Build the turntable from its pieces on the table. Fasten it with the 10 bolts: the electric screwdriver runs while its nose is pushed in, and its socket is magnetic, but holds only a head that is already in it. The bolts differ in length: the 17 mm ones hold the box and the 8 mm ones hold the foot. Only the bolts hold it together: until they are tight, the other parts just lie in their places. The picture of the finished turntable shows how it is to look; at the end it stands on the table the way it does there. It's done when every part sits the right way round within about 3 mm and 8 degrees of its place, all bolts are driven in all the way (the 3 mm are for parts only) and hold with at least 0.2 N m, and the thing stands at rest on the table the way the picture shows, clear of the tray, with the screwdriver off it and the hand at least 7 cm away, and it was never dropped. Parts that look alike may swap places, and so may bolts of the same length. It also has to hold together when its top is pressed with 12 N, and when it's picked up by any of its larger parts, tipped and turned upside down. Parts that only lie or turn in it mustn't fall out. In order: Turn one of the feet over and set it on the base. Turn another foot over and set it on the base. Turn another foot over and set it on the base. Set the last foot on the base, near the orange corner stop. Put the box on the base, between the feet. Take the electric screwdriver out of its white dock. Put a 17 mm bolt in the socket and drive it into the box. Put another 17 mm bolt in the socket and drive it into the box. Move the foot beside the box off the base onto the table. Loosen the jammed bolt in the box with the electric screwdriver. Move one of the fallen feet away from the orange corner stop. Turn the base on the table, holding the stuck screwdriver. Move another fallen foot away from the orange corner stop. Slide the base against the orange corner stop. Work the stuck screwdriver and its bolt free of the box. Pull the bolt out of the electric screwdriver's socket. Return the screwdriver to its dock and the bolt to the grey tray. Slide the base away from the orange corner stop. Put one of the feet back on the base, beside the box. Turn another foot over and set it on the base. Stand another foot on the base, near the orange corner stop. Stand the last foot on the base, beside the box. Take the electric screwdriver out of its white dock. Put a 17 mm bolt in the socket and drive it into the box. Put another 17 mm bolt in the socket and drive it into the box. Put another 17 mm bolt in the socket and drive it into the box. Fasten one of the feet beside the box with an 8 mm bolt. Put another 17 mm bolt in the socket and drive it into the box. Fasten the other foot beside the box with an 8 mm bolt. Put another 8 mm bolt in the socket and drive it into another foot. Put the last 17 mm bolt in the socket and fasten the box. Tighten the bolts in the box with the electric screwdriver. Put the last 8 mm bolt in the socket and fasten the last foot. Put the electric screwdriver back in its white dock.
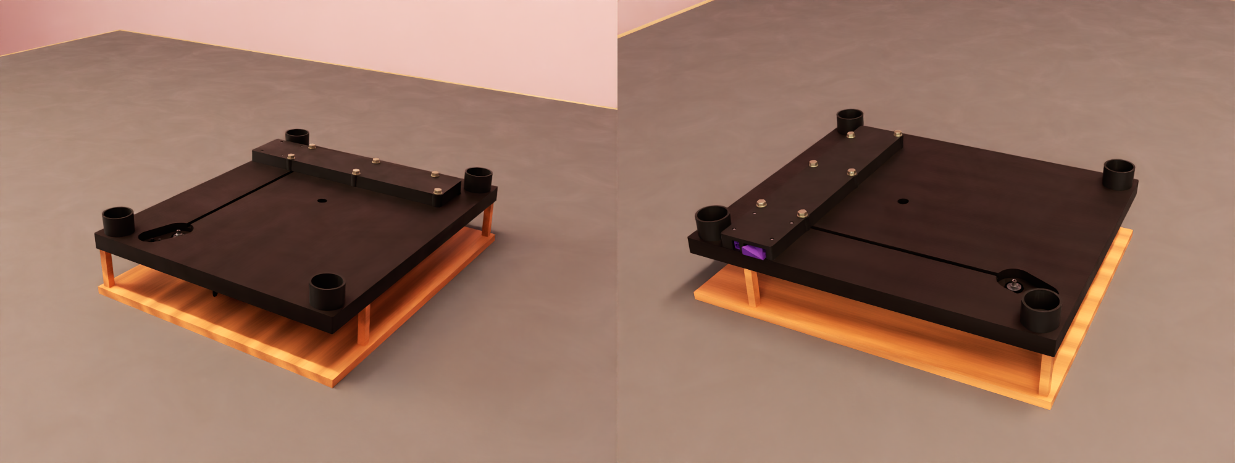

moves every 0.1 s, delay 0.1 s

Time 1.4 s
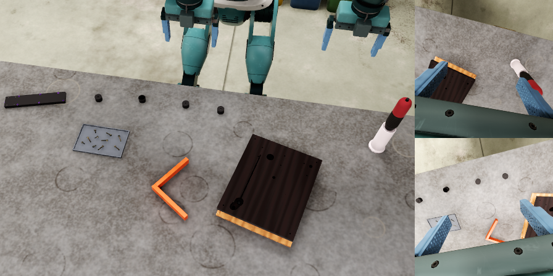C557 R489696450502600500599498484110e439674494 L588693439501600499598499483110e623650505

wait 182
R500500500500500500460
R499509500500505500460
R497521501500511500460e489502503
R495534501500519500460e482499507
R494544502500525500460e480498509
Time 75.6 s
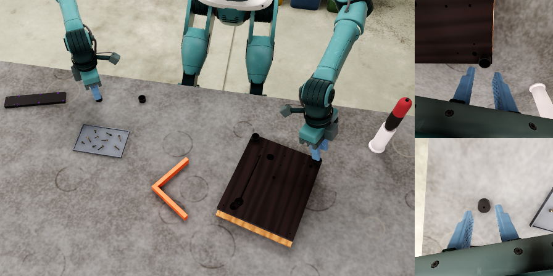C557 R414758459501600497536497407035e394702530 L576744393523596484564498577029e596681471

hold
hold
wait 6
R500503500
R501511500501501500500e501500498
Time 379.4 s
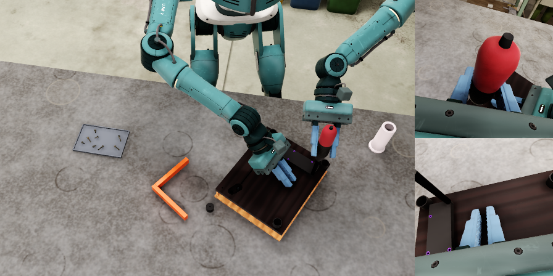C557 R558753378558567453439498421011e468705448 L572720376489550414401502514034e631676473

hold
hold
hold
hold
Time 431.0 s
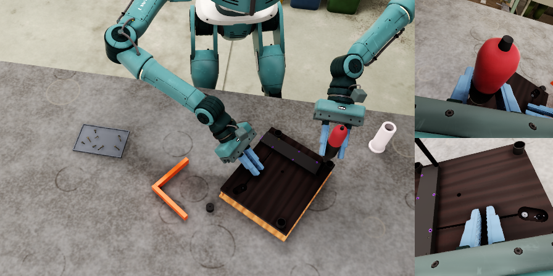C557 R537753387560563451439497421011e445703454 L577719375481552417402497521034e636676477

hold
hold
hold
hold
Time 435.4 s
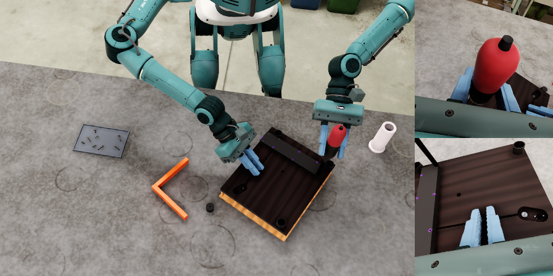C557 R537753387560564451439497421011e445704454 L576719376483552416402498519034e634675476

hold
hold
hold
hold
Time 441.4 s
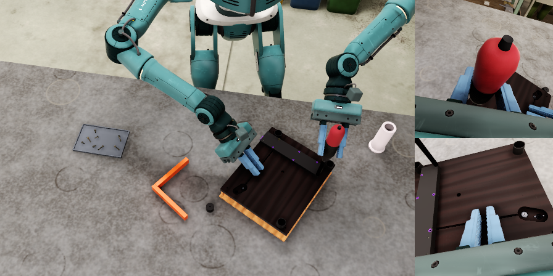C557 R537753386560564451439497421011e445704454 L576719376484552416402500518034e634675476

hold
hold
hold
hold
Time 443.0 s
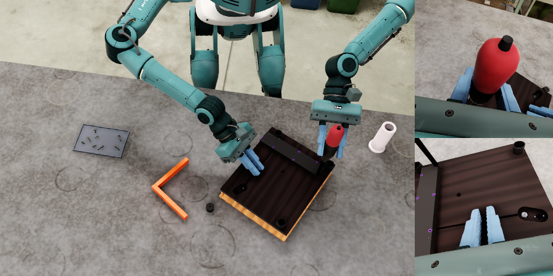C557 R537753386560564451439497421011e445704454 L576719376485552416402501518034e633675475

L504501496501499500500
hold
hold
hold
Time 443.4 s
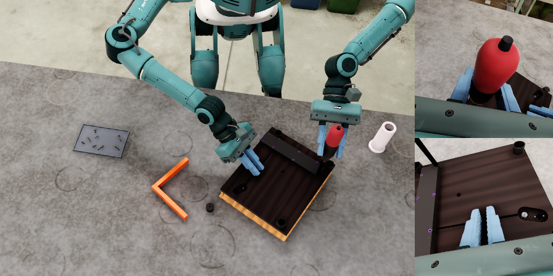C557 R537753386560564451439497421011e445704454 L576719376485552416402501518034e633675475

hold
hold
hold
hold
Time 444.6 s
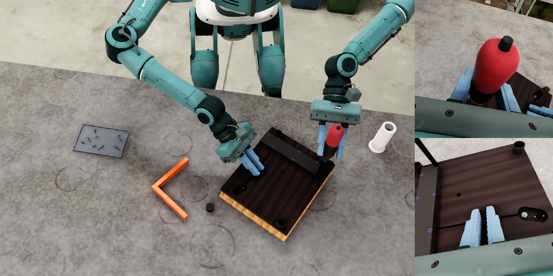C557 R537753386560564451439497421011e445704454 L576719376485553416402501518034e633675475

hold
hold
hold
L504501496
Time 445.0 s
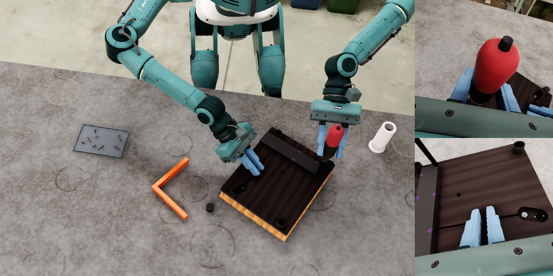C557 R537753386560564451439497421011e445704454 L576719376485553416402501518034e633675475

hold
L503501496
L503501496500499500500
hold
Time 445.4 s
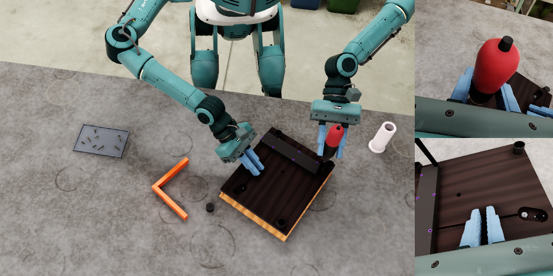C557 R537753386560564451439497421011e445704454 L576719376486553416402501518034e633675475

hold
hold
hold
hold
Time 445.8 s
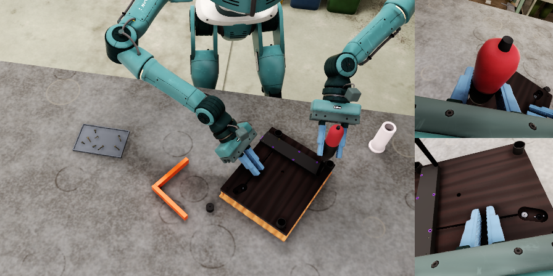C557 R537753386560564451439497421011e445704454 L576719376486553416402501517034e633675475

hold
hold
hold
hold
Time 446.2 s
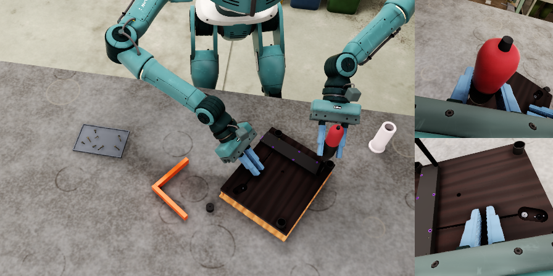C557 R537753386560564451439497421011e445704454 L576719376486553416402501517034e633675475

hold
hold
hold
hold
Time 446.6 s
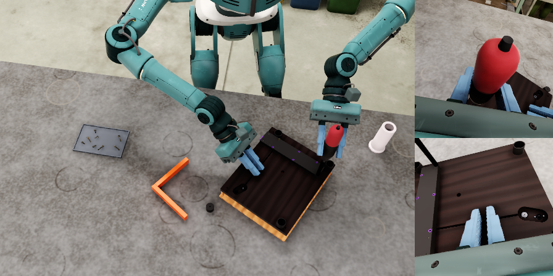C557 R537753386560564451439497421011e445704454 L576719376486552416402501517034e633675475

hold
hold
hold
hold
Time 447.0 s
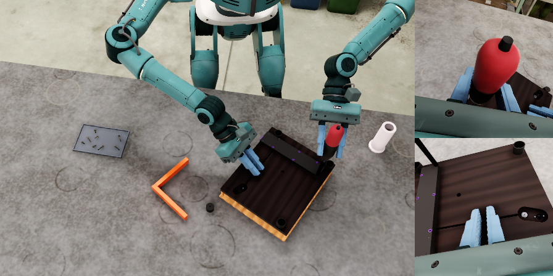C557 R537753386560564451439497421011e445704454 L576719376486552416402501517034e633675475

hold
hold
hold
hold
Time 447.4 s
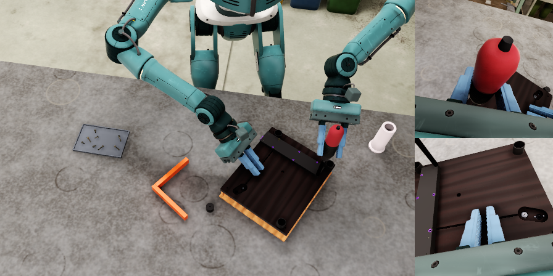C557 R537753386560564451439497421011e445704454 L576719376486552416402501517034e633675475

L503501496
hold
hold
hold
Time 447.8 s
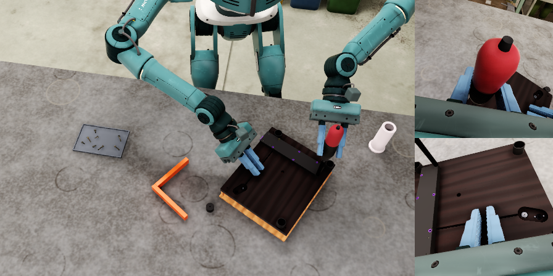C557 R537753386560564451439497421011e445704454 L576719376486553416402501517034e633675475

L503501496
L502501497
hold
hold
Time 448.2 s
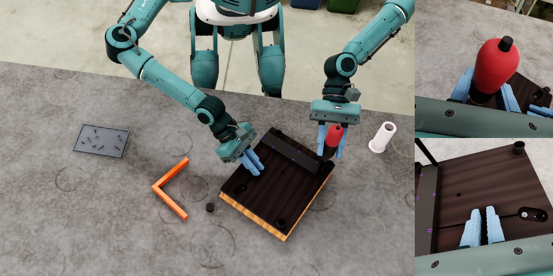C557 R537753386560564451439497421011e445704454 L576719376486552416402502517034e633675475

hold
hold
hold
hold
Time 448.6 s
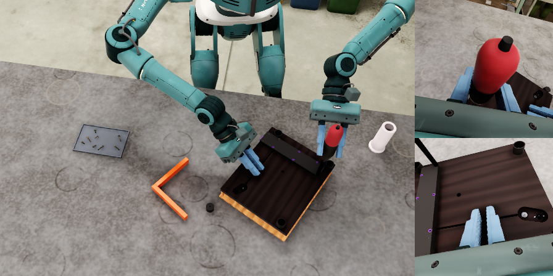C557 R537753386560564451439497421011e445704454 L576719376486552416402502517034e633675475

hold
hold
hold
hold
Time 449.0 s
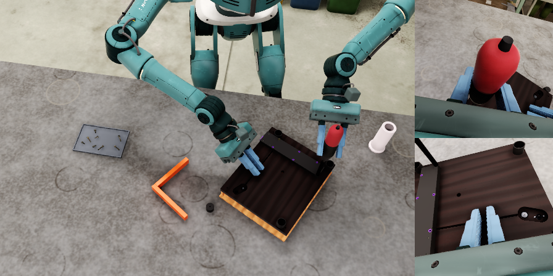C557 R537753386560564451439497421011e445704454 L576719376486553416401502517034e633675475

R496536504
R496534504
R496533504
R496532503
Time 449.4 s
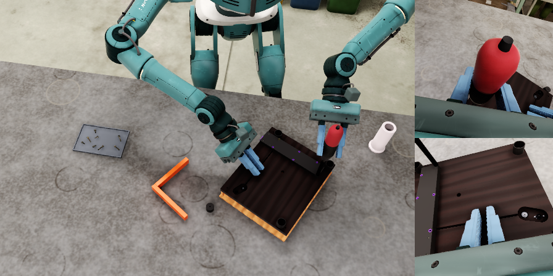C557 R537753387560564451439497421011e445704454 L576719376486553416402502517034e633675475

R496530503
R496528503
hold
hold
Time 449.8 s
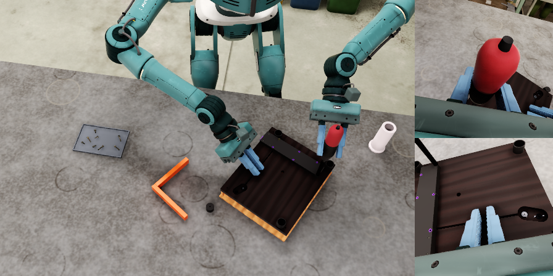C557 R537753387559565452439497421011e445703454 L576719376486553416401502517034e633675475

hold
hold
hold
hold
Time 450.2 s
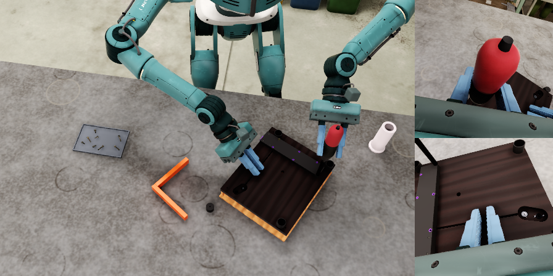C557 R537753387559565452439497421011e445703454 L576719376486553416401501517034e633675475

hold
hold
hold
hold
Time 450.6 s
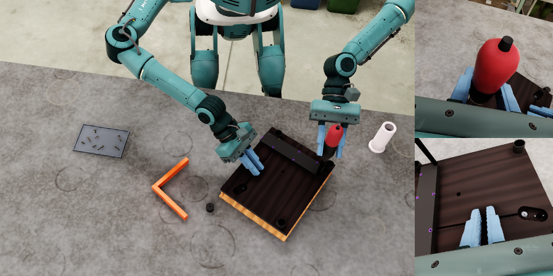C557 R537753387559565452439497421011e445703454 L576719376486552416402502517034e633675475

hold
hold
hold
hold
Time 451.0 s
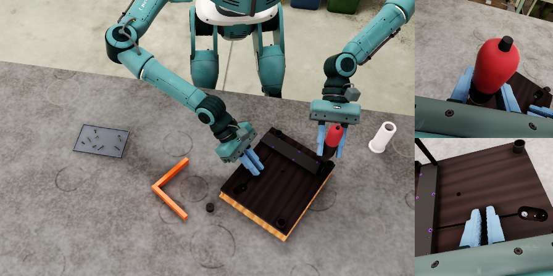C557 R537753387559565452439497421011e445703454 L576719376486553416401502517034e633675475

hold
hold
hold
hold
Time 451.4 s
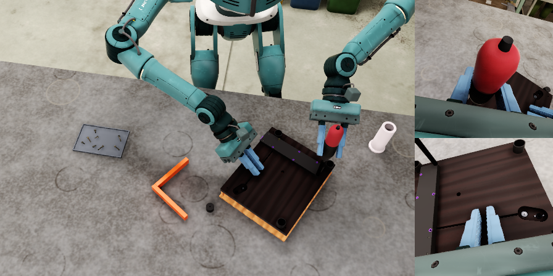C557 R537753387559565452439497421011e445703454 L576719376486553416401501517034e633675475

hold
hold
hold
hold
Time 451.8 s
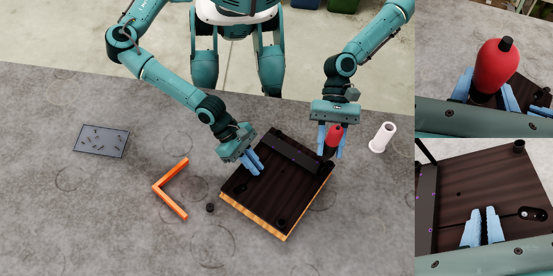C557 R537753387559565452439497421011e445703454 L576719376486553416401501517034e633675475

hold
hold
hold
hold
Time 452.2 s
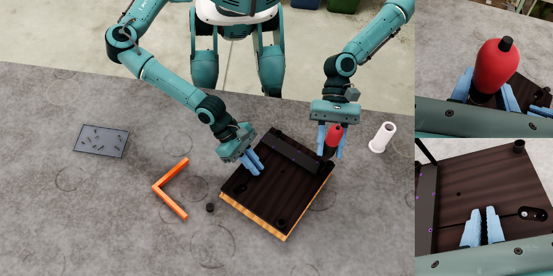C557 R537753387559565452439497421011e445703454 L576719376486553416401501517034e633675475

hold
hold
hold
hold
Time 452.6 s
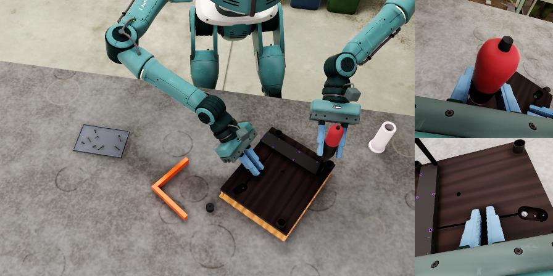C557 R537753387559565452439497421011e445703454 L576719376486553416401501517034e633675475

hold
hold
hold
hold
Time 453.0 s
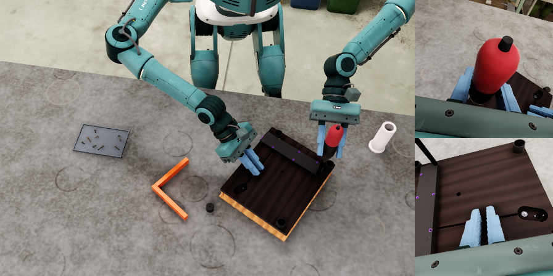C557 R537753387559565452439497421011e445703454 L576719376486553416401501517034e633675475

hold
hold
hold
hold
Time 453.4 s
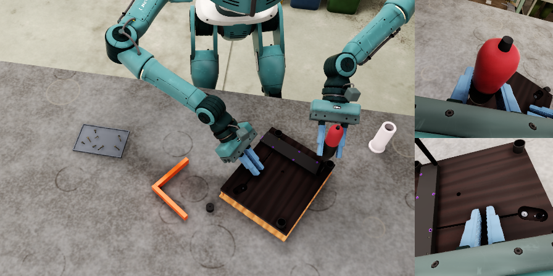C557 R537753387559565452439497421011e445703454 L576719376486553416401501517034e633675475

hold
hold
hold
hold
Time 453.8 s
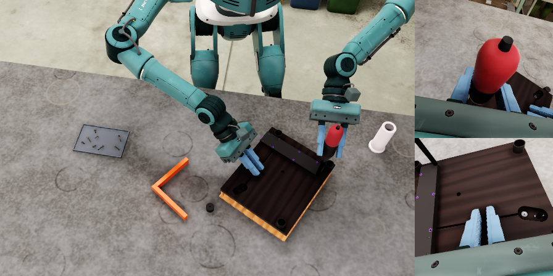C557 R537753387559565452439497421011e445703454 L576719376486553416401502517034e633675475

hold
hold
hold
hold
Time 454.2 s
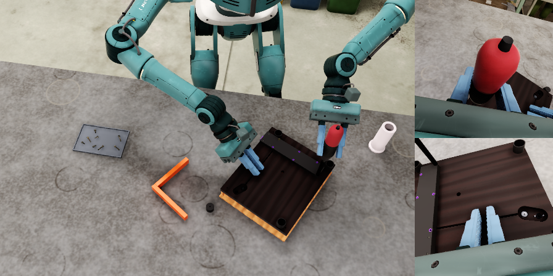C557 R537753387559565452439497421011e445703454 L576719376486553416401502517034e633675475

hold
hold
hold
hold
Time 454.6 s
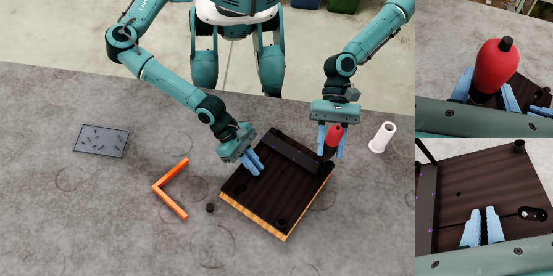C557 R537753387559565452439497421011e445703454 L576719376486553416401501517034e633675475

hold
R497526503
R497525503
R497523503 L501501498
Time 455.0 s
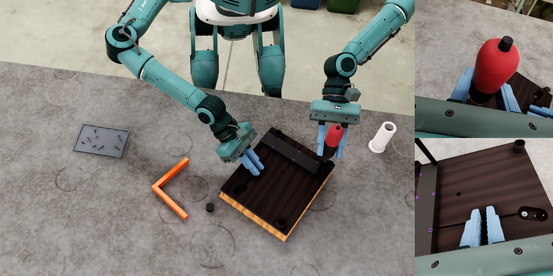C557 R537753387559565452439497421011e445703454 L576719376486553416401501517034e633675475

R497521503
R497518502 L500501498
R498515502
R498514502
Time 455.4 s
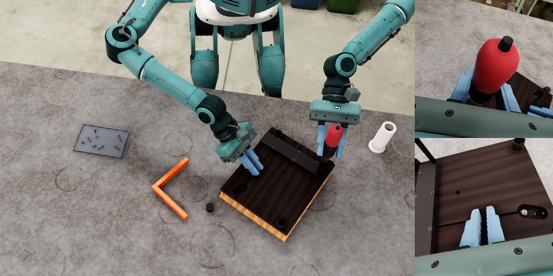C557 R536753387558567453439497421011e445703454 L576719376486553416401502517034e633675475

L500501499
hold
hold
hold
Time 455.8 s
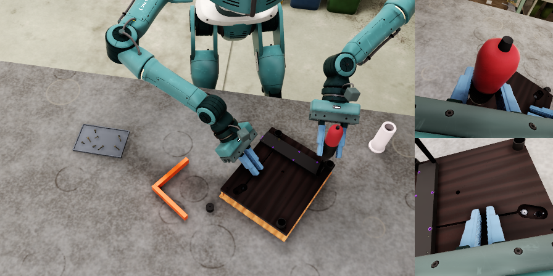C557 R537753387557567453439497421011e445703454 L575719376487553416401502517034e633675475

hold
hold
hold
hold
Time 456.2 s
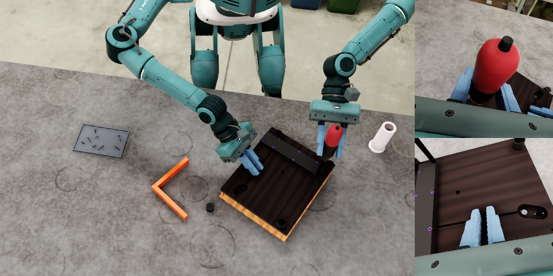C557 R537753387557567453439497421011e445703454 L575719376487553416401502517034e633675475

hold
hold
hold
hold
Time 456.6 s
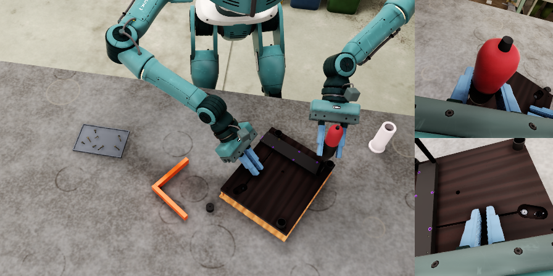C557 R537753387557567453439497421011e445703454 L575719376487553416401502517034e633675475

hold
hold
hold
hold
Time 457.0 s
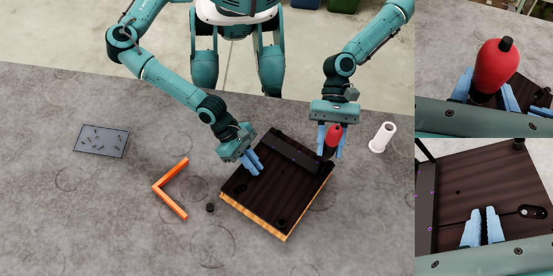C557 R537753387557567453439497421011e445703454 L575719376487553416401502517034e633675475

hold
hold
hold
hold
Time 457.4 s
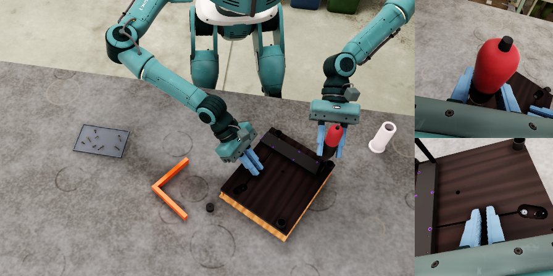C557 R537753387557567453439497421011e445703454 L575719376487553416401502517034e633675475

L500501498
hold
hold
hold
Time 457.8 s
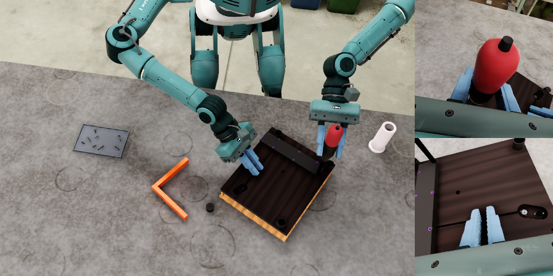C557 R537753387557567453439497421011e445703454 L575719376487553416401502517034e633675475

hold
hold
hold
hold
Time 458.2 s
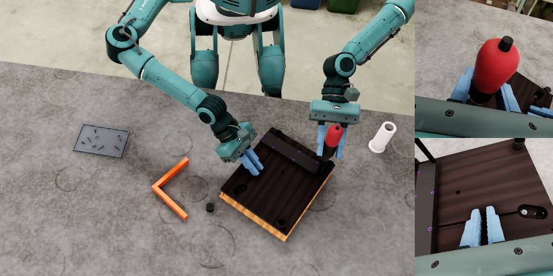C557 R537753387557567453439497421011e445703454 L575719376487553416401502517034e633675475

hold
hold
hold
hold
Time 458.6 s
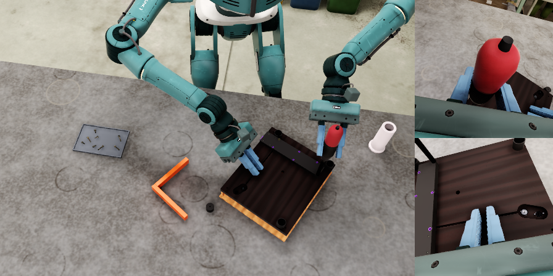C557 R537753387557567453439497421011e445703454 L575719376487553416401502517034e633675475

hold
hold
hold
hold
